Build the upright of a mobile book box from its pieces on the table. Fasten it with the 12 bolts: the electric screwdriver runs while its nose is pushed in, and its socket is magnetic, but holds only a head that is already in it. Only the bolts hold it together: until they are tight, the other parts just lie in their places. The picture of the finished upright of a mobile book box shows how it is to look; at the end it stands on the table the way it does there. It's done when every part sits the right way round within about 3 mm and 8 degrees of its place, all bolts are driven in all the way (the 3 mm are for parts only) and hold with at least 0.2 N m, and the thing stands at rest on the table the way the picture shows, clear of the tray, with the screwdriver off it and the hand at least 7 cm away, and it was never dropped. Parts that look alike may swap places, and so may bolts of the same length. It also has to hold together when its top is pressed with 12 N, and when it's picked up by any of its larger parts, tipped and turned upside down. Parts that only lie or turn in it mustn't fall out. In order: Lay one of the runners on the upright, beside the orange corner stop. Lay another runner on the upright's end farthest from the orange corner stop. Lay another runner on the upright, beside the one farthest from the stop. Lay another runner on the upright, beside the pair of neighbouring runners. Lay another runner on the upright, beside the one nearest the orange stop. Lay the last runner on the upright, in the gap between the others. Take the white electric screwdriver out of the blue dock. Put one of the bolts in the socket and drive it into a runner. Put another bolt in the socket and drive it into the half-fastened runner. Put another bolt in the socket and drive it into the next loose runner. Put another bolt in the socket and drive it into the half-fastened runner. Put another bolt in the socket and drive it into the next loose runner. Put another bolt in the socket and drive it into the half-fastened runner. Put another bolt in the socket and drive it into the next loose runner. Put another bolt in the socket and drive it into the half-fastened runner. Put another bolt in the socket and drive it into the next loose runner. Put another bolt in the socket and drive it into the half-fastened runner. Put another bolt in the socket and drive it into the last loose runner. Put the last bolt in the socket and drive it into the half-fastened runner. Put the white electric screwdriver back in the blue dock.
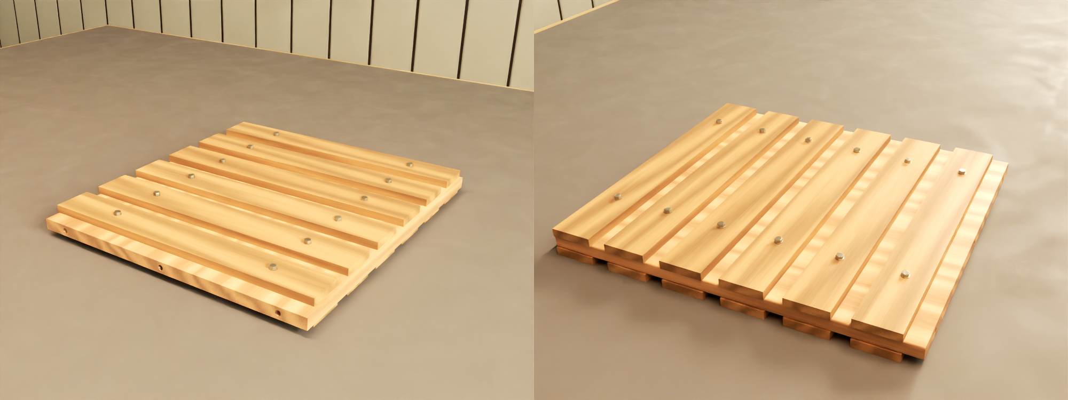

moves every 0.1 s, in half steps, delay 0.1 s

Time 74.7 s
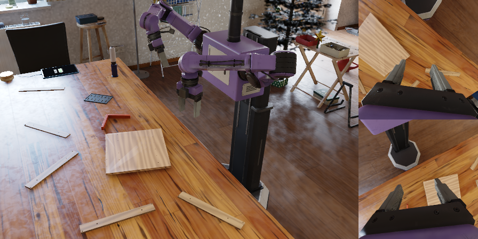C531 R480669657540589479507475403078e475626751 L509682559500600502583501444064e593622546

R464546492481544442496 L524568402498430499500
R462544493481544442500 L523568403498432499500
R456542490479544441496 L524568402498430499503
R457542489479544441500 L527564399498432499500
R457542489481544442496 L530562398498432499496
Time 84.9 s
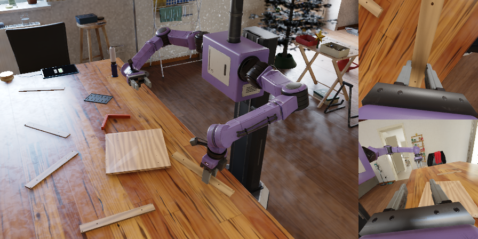C531 R455693653546500411411500454058e477665766 L522716514482595523567495574036e606650539

L442480623534510527500
L442480623536510528500
L440476624535510530500
L439476626535508530500
L436472623533508529500
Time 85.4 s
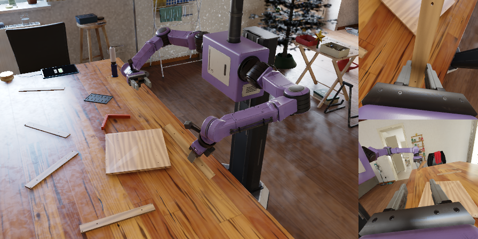C531 R455693653546500411411500454058e477665766 L510712538468583546573491568036e607652539

L436474623534510527500
L435474625533510529500
L437474625535510530500
L439472622535508530500
R502496496 L442468619534508527500
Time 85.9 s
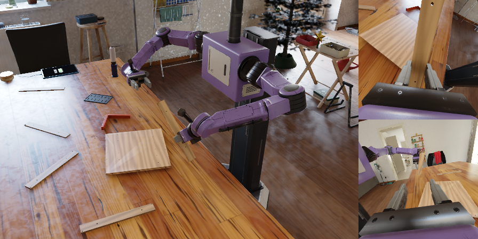C531 R455694653546500411411500454058e477665766 L496707565457561567580491560036e600650538

R505488487e501506498 L442468619534508527500
R513478475 L440470618533508529500e442516493
R524464458 L437472619533508529500e438538494
R531456446e490508487 L440474618533508529500e436560497
R532456438 L444470620534510527500
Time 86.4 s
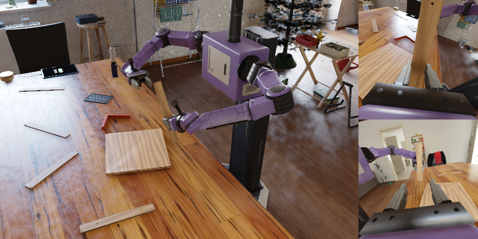C531 R458689648546500411411500454058e476666765 L483700591453534581585494552036e586654537

R532466440 L449470617534508527500
R528476444500500500500 L455470609532508526500
R525484450 L462476592529506523500
R523492455e488520478 L471482570523504518500
R519498465 L480488548515502511500e477562519
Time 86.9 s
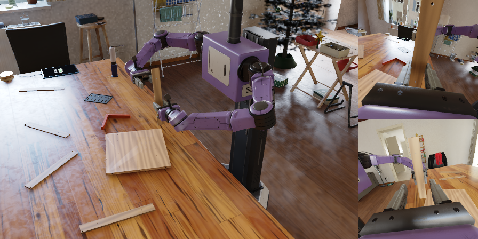C531 R464683635546500411411500454058e473668759 L473694614455505589589499545036e574673539

R511502479e496518488 L491492527508500506500
L497496512
hold
hold
hold
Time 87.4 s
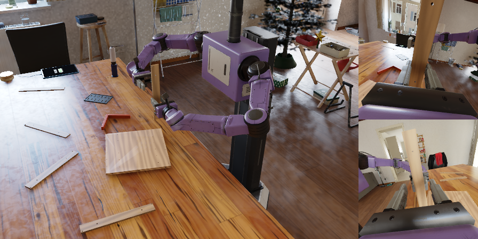C531 R466683632546500411411500454058e472670758 L471693619455499590590500545036e573677541

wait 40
R505500493500500500503
R512500481e496516490
R518500466499500497493
R522500457e490534472
R521498455499500497497
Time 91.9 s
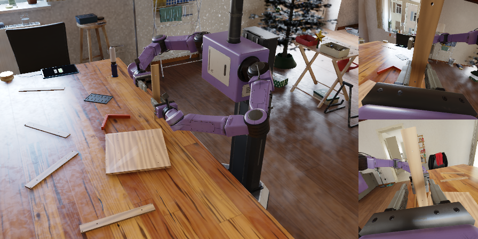C531 R468683627546499411411500454054e471674755 L471693619455499590590500545036e573678541

R519498460e493528471
R516498466
R514498471
R512500477e497516481
hold
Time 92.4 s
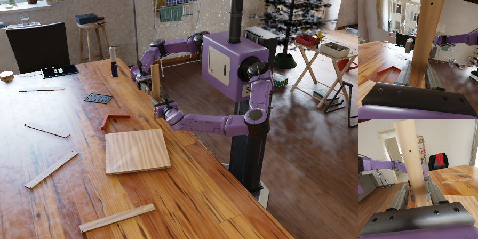C531 R472683619546499411411501454052e470678749 L471693619455499590590500545036e573678541

R504500495500500500503
hold
R502498501500500500492
hold
hold
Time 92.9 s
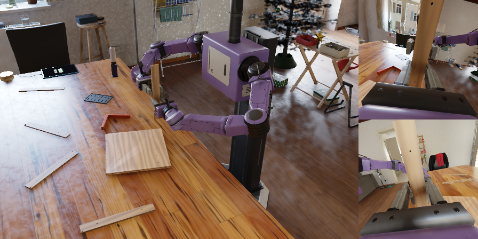C531 R472683619546499411411501454047e470679749 L471693619455499590590500545036e573678541

hold
R500500500500500500497
hold
R500500500500500500460
R500500500500500500460
R500500500500500500490
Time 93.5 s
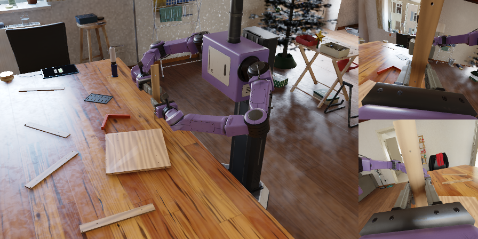C531 R472683619546499411411501454036e470679749 L471693619455499589589500545036e573678541

R500500500500500500490
R500500500500500500490
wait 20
L500500500499500502522
hold
hold
hold
hold
hold
hold
L506498490
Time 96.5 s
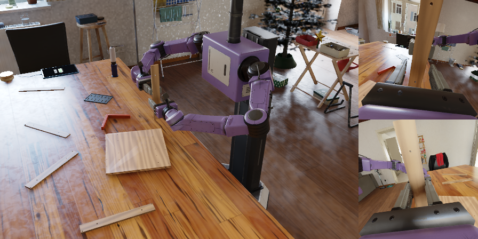C531 R472683619546499411411501454036e470679749 L471693619455499589589501545058e573678541

L512496477e520504498
L524496454e538508496
L534498434e554512496
L545502413
L553502399
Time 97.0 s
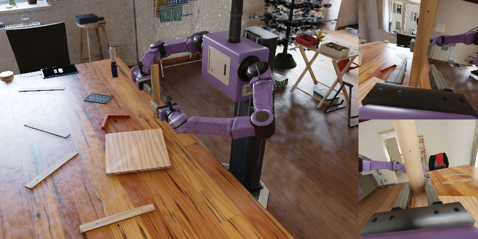C531 R472683619546499411411501454036e470679749 L477693608455499589589501545058e582679540

R498506499502496505500 L555502395
R496514500505492513500e495502487 L548498401
R489528500511484526500 L537498420
R485540500517476537500 L526498442
R478548502524468547500 L515500465
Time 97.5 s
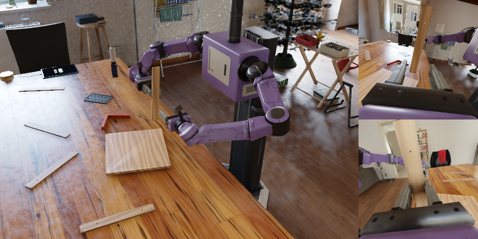C531 R471687619553510416416492447036e468678745 L486693589455499589589501545058e593674539

R473554502529464555500
R471558503531462561500
R468562504532460563500
R465562507533460561500
R462562508531460561500 L502500501
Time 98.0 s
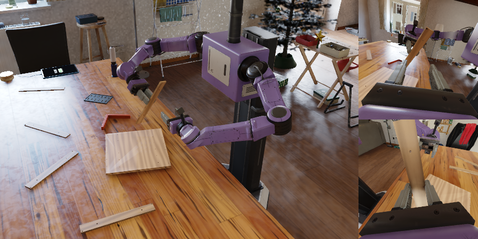C531 R464700620561552439443475422036e462667731 L487693587455499589589501545058e594674539

R460560507531460561500e490438426
R458560506530460562500 Le501506503
R456558508530460562500
R456558508530460562500
R454556507530460562500
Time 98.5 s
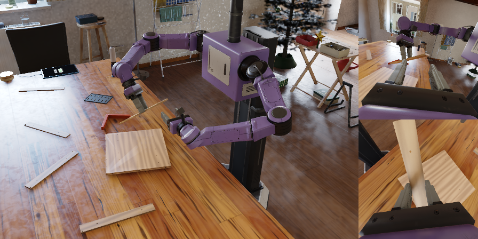C531 R454713622542586472481478404036e461655716 L487693587455499589589501545058e594674539

R451554508530460562500
R454556507528464557500
R459562505523468549500
R471564503517476537500
R480562502511484526500
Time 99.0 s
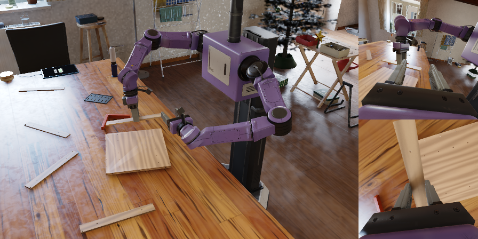C531 R445726623508600498512497401036e463650703 L487693587455499589589501545058e594674539

R491558501506490516500
R497556501505494509500
R500552500502496505500
R501546498
R501530498
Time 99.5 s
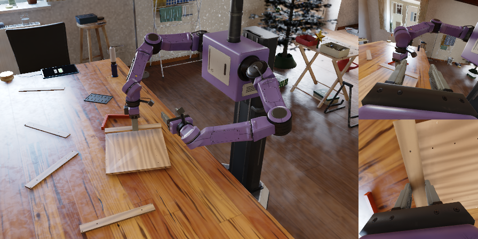C531 R443738623500600502518502402036e464654699 L487693587455499589589501545058e594674539

R500516500
hold
hold
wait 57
R500504500
R499508502501500498500
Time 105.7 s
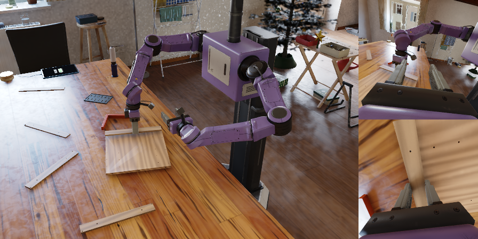C531 R443740623500600501518501402036e464655699 L487693587455499589589501545058e594674539

R499512502
R499512502
R499510502
R499510502
R500508500
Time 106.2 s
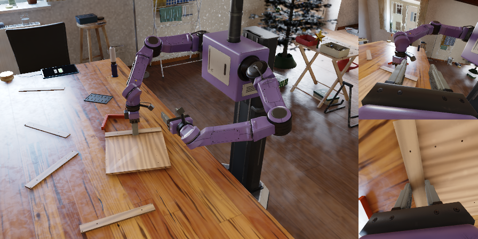C531 R443742623501600502518502402036e464657698 L487693587455499589589501545058e594674539

R500508500
hold
R500500500
hold
hold
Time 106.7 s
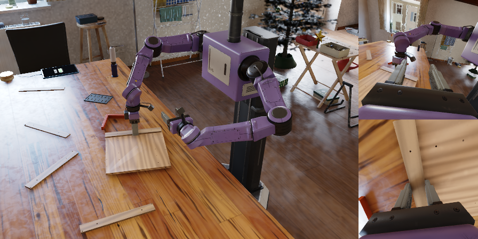C531 R443743623501600502518502402036e464657698 L487693587455499589589501545058e594674539

hold
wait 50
R500500500500500500514
R500500500500500500506
hold
hold
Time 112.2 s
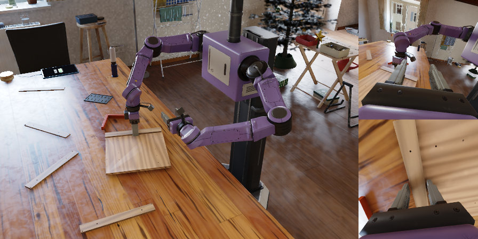C531 R443743623501600502518502402042e464657698 L487693587455499589589501545058e594674539

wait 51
R500494500
R500482500
R499462502
R497440501
R497422501
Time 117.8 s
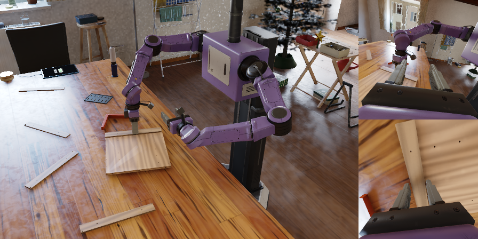C531 R443737623501600502518501402042e463654699 L487693587455499589589501545058e594674539

R497412501
R497416501
R500432500
R501454503
R499476502
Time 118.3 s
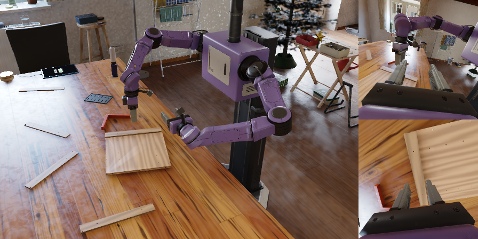C531 R442720623500600501518501402042e464645702 L487693587455499589589501545058e594674539

R499490502
hold
hold
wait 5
B500500501
R502500494 L503500497500498500500 B500500509
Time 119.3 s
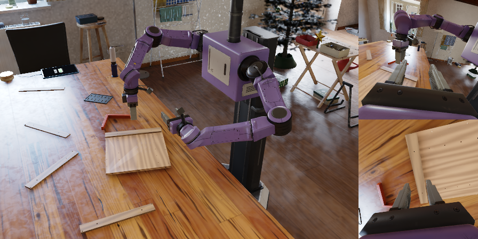C531 R442720623501600502518502402042e464644702 L487693587455499589589501545058e594674539

R508500480500496500500 L514500488500496500500 B500500522
R517500459500492500500 L527500472500492500500 B500500536
R528500444500488500500 L540500460500488500500 B500500548
R534500440500486500500 L547500461500486500500 B500500559
R535498443500486500500 L546498467500488500500 B500500567
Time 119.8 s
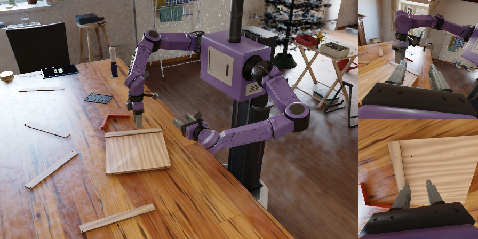C531 R455720598501600502537501407042e464646679 L506693570438499578578501562058e620670544

R533498453499488502500 L542498476500490500500 B500500573
R528498464499492502500 L536498482500492500500 B500500577
R523500475499494502500 L527500487500492500500 B500500578
R515500485 L518500494 B500500576
R506500496 L504500500 B500500572
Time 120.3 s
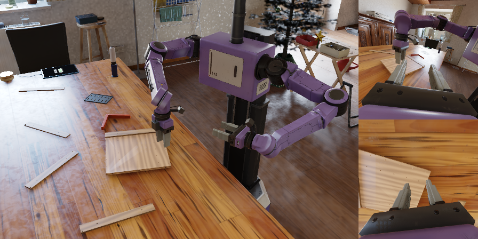C531 R487720561499600502566502425042e474647642 L545693553415499553553501585058e660665565

R493500506 L492500503500502500500 B500500566
R481498514498504499500 L481500505500506500500 B500500557
R468500519498506499500 L469498507500508500500 B500500546
R457500525501510498500 L458498506500510500500 B500500534
R448500530501512498500 L449500507500510500500 B500500521
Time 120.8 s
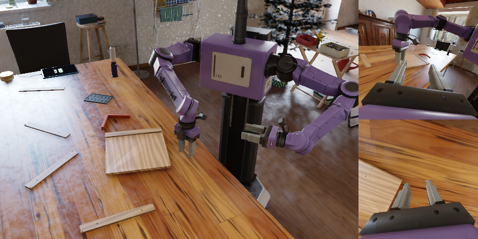C531 R506720548499600502577502437042e477646625 L564693549408499539539501592058e676668580

R440500534500514500500 L440500508500512500500 B501500507
R436500538500514500500 L435500510500514500500 B507500492
R433500541500516500500 L431500510500516500500 B518500478
R433502541501516498500 L431502510500516500500 B530499466
R434506538503516499500 L432504508501516498500 B541498454
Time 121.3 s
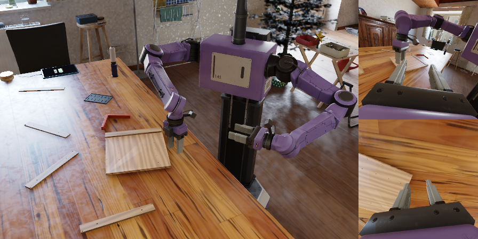C531 R481719555500600501565501424042e461644632 L539693546416499555555501584058e659675563

R443504539503514499500 L439502511501514498500 B550498444
R453502539502512501500 L446500514500512500500 B557497437
R465500537500510500500 L458500517500510500500 B563496430
R472500536500510500500 L464500518500508500500 B567495425
R478502528501508498500 L472500514498506499500 B569495425
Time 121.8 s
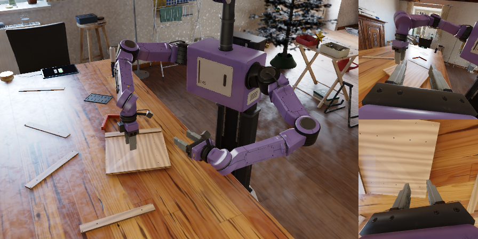C531 R436719564500600501539501408042e433643645 L488693538437499577577501563058e602679519

R486502518 L483500510 B568495426
L494498504500502500500 B565496428
R504498502 L504498502500500500500 B561496433
R508496490500498500500 L510498496500498500500 B555497440
R510498480500494500500 L515498489500494500500 B546497449
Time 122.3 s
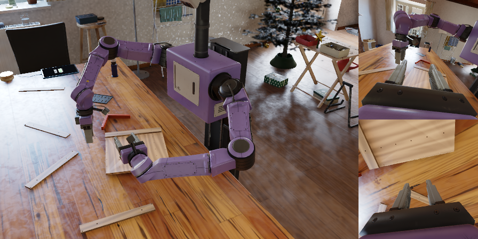C531 R392720578501600502513501401042e411643657 L436693539460499592592501540058e541679490

R513498469500492500500 L524500480500492500500 B536498460
R517496459499490502500 L533498473499490502500 B526499472
R522496446499488502500 L540496467499488502500 B514499487
R523496440499486502500 L541498459500486500500
R523496445499488502500 L540496462500488500500
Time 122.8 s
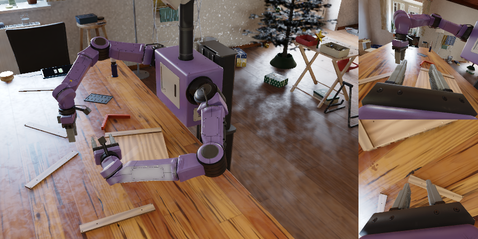C531 R381720575501600502512501401042e405644652 L424693536461499592592501539058e529676483

R517496459499490502500 L529498473500490500500
R507500477 L512498486
L502502496
hold
R501500498 L503500499
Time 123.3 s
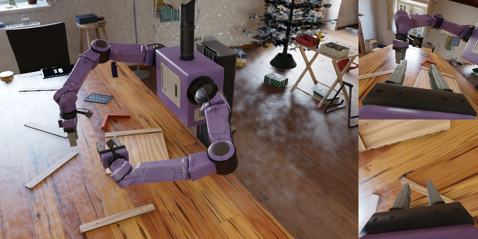C531 R383720570501600501516501401042e406644648 L427693532457499590590501543058e534674482

hold
R501500498
L500500500
hold
hold
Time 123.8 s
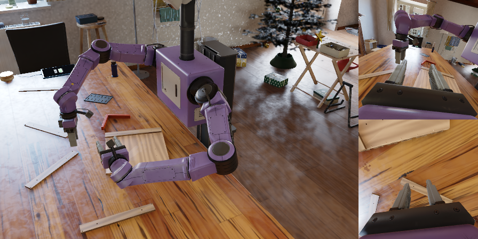C531 R383720569501600501516501401042e406644647 L428693532457499590590501543058e534674482

B500500500
L500500500
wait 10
R502498501499502497504 L502500496498498499500
R504494506497506492500 L502504486496496494500
R508490512492510484500 L502508468490492487500
R513486521486518472500 L505518446484486476500
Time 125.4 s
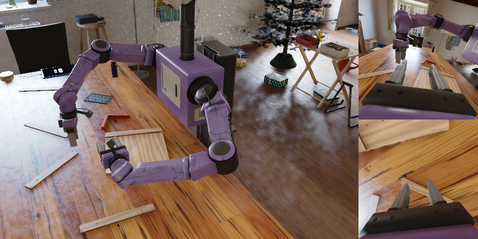C531 R384719570503600500514500401046e406645649 L428693531456501590590500544058e535673482

R518482529479526461500 L508526423476482468504
R521476537475534451500 L514534404471476460500
R522470540471538445505 L517540390467474454500
R524468540468540441500 L518542384466470451500
R524464542469540439500 L517544381464470450500
